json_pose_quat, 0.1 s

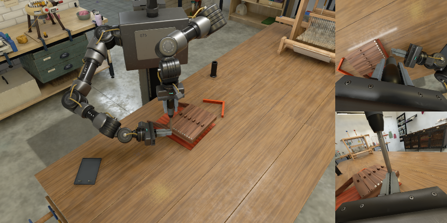R 541 -10 128, 1 100 -9, 100 -1 0, 1. L 543 1 274, 0 0 -100, 0 -100 0, 35. Base. Camera 1377 -139 1008, -74 11 -66, 17 98 -3
{"right": {"position": [0.541, -0.010, 0.128], "rotation": [0.477, -0.524, -0.519, -0.478], "gripper": 0.001}, "left": {"position": [0.543, 0.001, 0.274], "rotation": [0.000, -1.000, -0.001, 0.001], "gripper": 0.035}, "base": [0.000, 0.000, 0.000]}

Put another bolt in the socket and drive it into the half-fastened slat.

{"right": {"position": [0.541, -0.010, 0.130], "rotation": [0.479, -0.522, -0.518, -0.480], "gripper": 0.000}, "left": {"position": [0.542, 0.000, 0.275], "rotation": [0.001, -1.000, 0.000, 0.001], "gripper": 0.025}, "base": [0.000, 0.000, 0.001]}
